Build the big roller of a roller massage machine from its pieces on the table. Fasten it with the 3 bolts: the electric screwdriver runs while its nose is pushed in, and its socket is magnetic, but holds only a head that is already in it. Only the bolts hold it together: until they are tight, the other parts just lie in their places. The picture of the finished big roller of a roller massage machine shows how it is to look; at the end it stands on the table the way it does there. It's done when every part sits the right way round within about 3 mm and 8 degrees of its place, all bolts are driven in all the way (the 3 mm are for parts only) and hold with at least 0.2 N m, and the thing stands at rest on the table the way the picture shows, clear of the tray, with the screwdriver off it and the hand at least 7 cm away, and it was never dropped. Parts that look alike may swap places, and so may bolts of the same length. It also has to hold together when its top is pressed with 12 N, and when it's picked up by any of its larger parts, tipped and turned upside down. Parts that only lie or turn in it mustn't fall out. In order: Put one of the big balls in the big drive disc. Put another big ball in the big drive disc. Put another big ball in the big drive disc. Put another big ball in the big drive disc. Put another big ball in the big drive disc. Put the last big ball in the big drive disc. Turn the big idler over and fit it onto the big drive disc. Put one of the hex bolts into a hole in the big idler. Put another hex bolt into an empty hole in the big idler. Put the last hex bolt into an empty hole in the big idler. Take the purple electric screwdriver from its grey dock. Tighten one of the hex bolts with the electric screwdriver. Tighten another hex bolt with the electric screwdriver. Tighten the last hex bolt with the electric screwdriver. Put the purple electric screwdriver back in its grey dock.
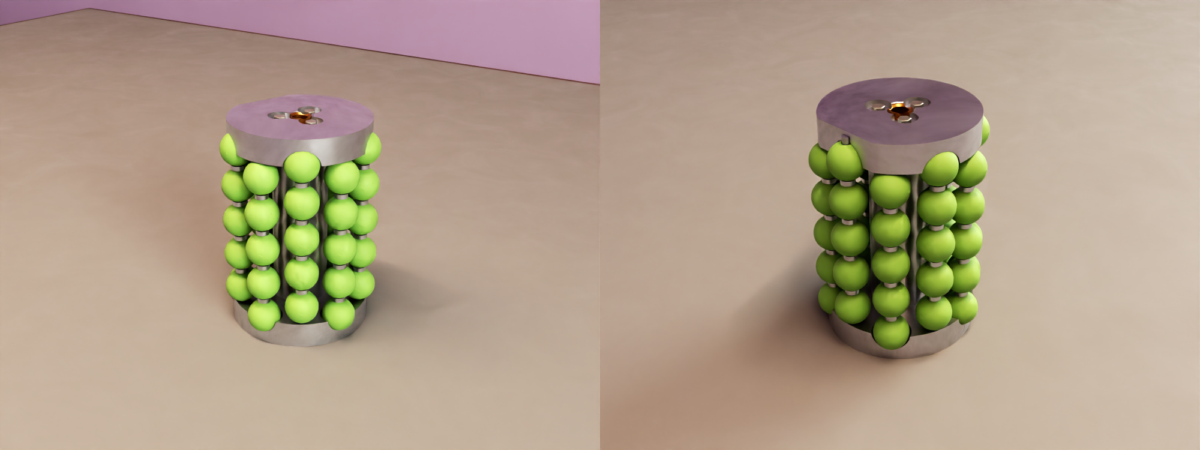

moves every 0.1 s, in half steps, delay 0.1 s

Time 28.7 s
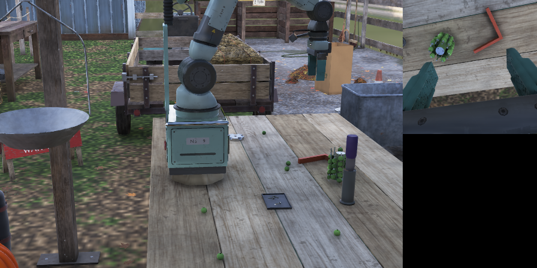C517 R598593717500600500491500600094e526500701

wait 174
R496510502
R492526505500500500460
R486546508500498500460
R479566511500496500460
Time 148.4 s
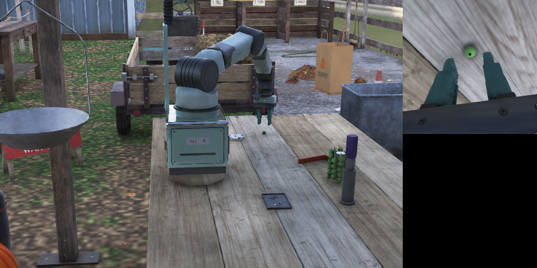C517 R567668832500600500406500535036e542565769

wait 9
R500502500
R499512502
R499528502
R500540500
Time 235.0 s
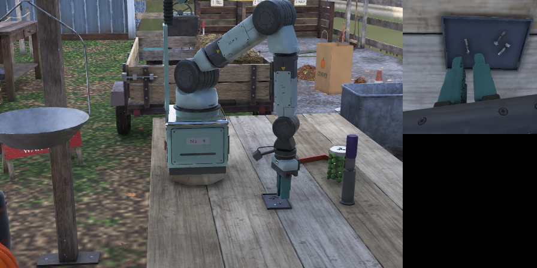C517 R561674637500600500473500596014e550534644

R500512500
R500512500
R498512499
R498510499
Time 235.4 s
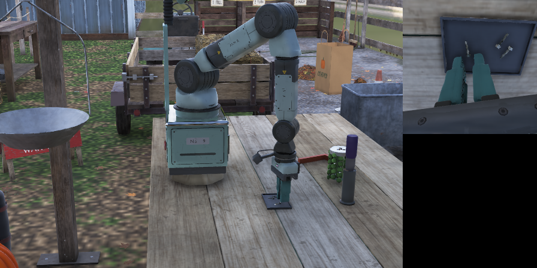C517 R561676637500600500472500596014e552537643

R500510500
R500508500
R500506500
R500504500
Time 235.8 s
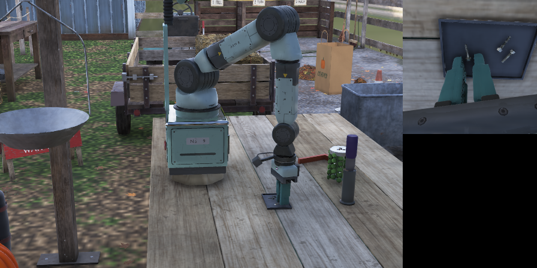C517 R561678636500600500472500596014e553539642

R502504501
R500504500
R500504500
R500500500
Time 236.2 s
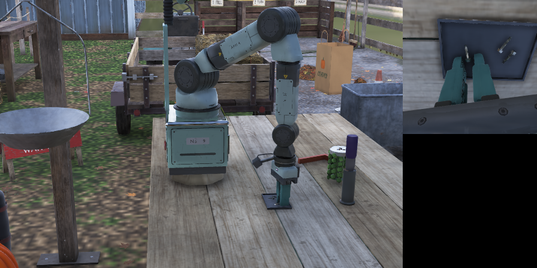C517 R561679637500600500472500596014e553539642

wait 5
R500500500500500500496
hold
R500500500500500500496
R500500500500500500497
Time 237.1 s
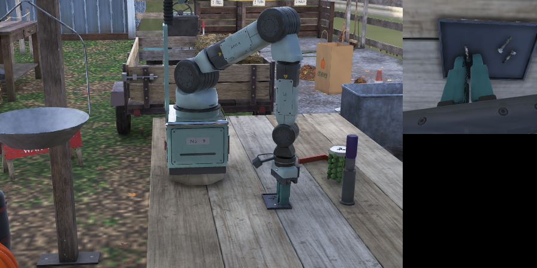C517 R561679637500600500472500596010e553539642

hold
hold
R500500500500500500497
hold
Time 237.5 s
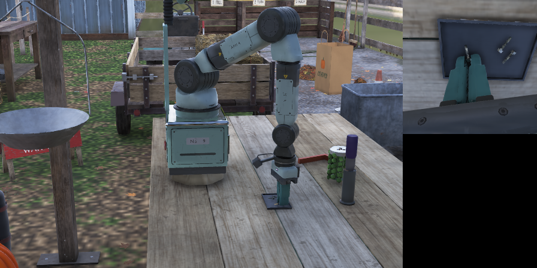C517 R561679637500600500472500596006e553539642

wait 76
R500498500
R500486500
R503472502500502500500
R515454507500516500500
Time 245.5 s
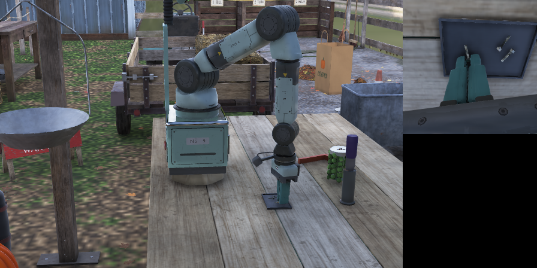C517 R561677636500600500472500596006e553538643

R527440514500534500500
R536430518499546497500
R540428520500550496500
R545426523500552493500
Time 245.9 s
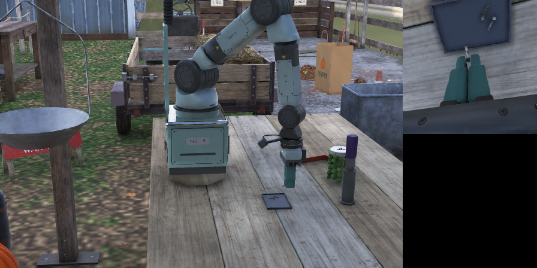C517 R567664640502600500499500600006e549527649

R547426527497552489500
R551434532496546483500
R556444539492540479500
R565460547489532472500
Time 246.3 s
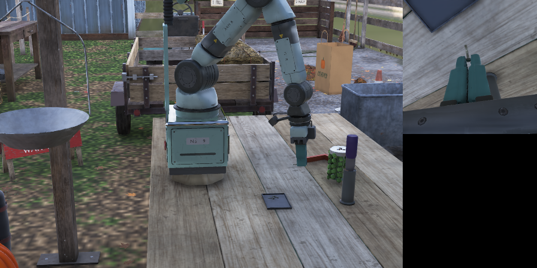C517 R578648646511599495535501594006e544516662

R571474553485524467500
R573482557479514461500
R571488560476504459500
R571490565473494455500
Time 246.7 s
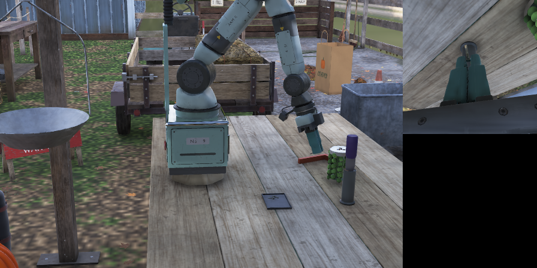C517 R593643658535591480550500587006e547512680

R567490563473486453500
R564492563473478448500
R563492562476474448500
R560492563479472447500
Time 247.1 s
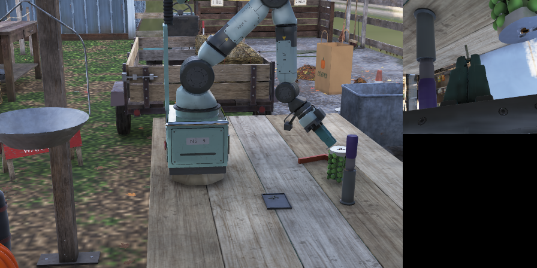C517 R608641672567568470539501592006e556519695

R560494563481470446500
R551500555488472455500
R540508546492476464500
R525514525495486478500
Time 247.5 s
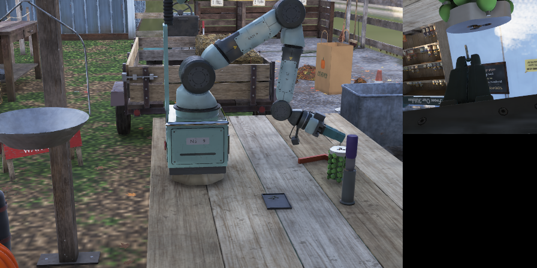C517 R620640685591536481520501598006e569535703

R510520511
R503514502
R500506500
hold
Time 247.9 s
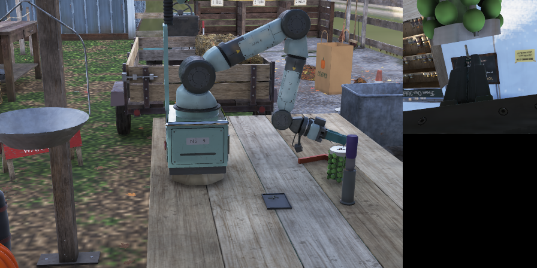C517 R622643687594529484516501599006e574544704

hold
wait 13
R500504496
R500506496499500497500
R501508498
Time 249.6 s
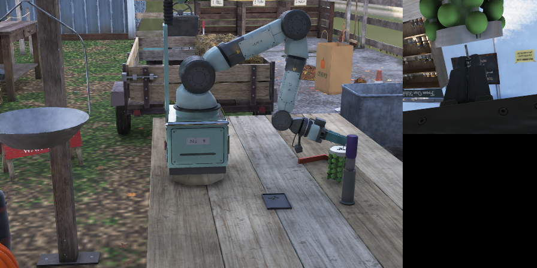C517 R622643687594529484516501599006e574545704

R501508498
R501506498
R503504499
hold
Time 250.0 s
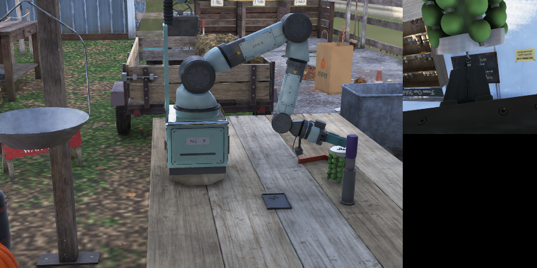C517 R622645686595528484516501599006e576547704

hold
R501502498
R501502498499500497500
R498500499497500489500
R497500501496500483500
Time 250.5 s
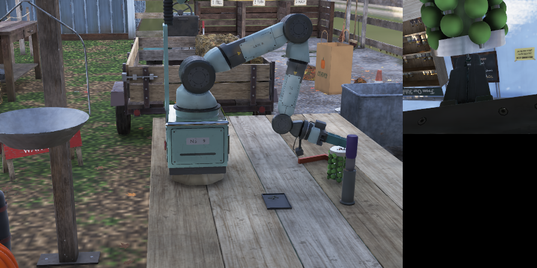C517 R622645686595526484516501599006e576548704

R496502500495500481500
R496504500497500482500
R500500500500500500500
hold
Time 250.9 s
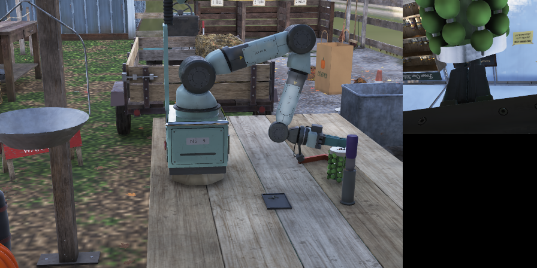C517 R622645686598513483517501599006e579557705

hold
hold
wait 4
R497498501500500493500
R497496501499500490500
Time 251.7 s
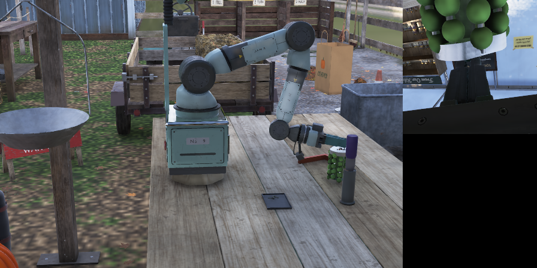C517 R622644686597516483516502599006e578554705

R497498501500500493500
R500500500499500497500
R500500500
hold
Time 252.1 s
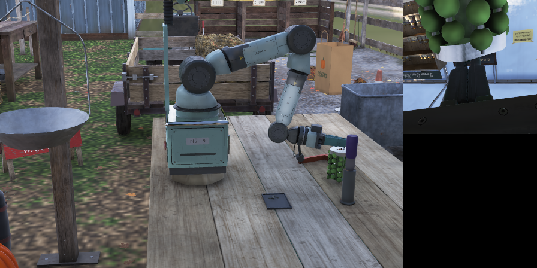C517 R621644686598512483517501599006e579557705

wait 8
R499500502
R499502502
hold
R500504500
R500506500
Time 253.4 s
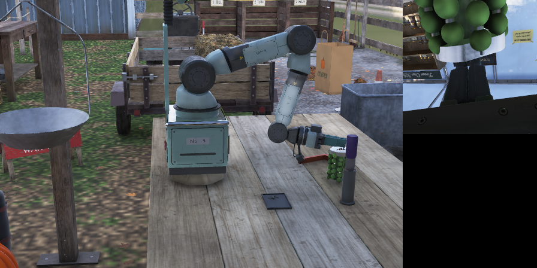C517 R621644687598512483517501599006e579558705

R500506500
R500506500
R500506500
R500506500
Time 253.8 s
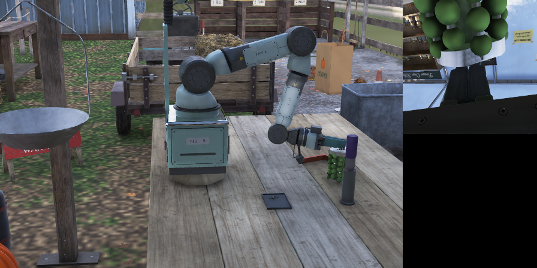C517 R621646687598512483517501599006e580559705

R500506500
R500504500
hold
hold
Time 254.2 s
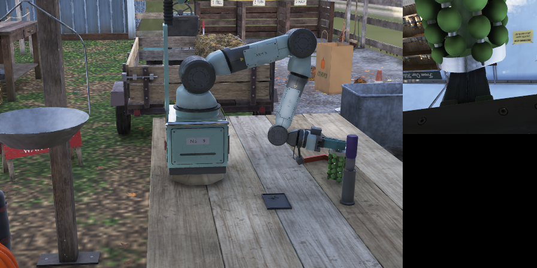C517 R621647687598512483517501599006e580560705

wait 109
R500500500500500500505
hold
hold
hold
R500498500
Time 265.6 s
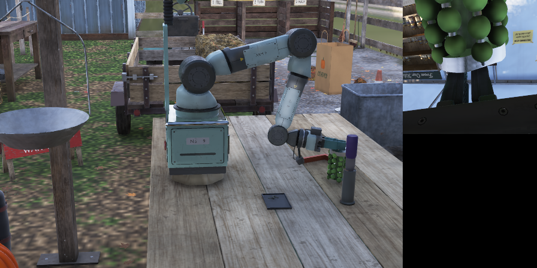C517 R621647687598512483517501599011e580560705

R500488500
R499476497499500502540
R495468490501500510540
R485468474505500522540
